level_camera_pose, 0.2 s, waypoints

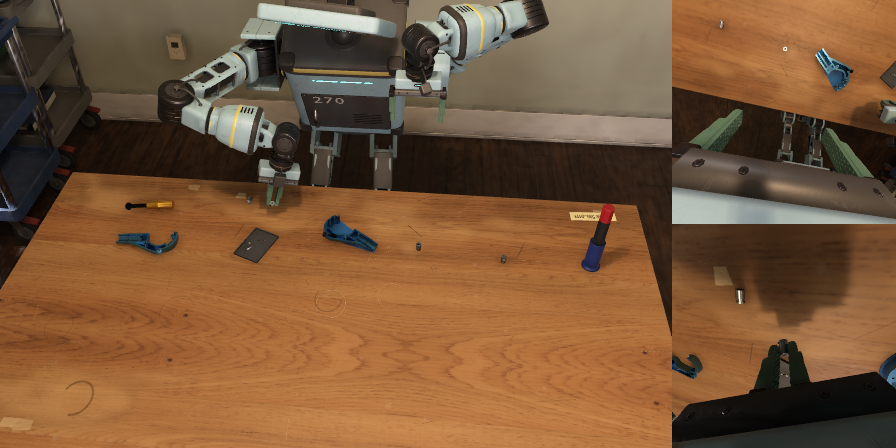R -222 1334 1501, -26 96 -11, 96 27 11, 13. L 173 1048 1489, 0 100 -1, -99 0 12, 110. Base. Camera 2157, -2 69 72, 100 3 0
R445833625474596489596527511013 L543762622500600499401500512110 B500500500

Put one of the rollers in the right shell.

R457832621479592466598522500000
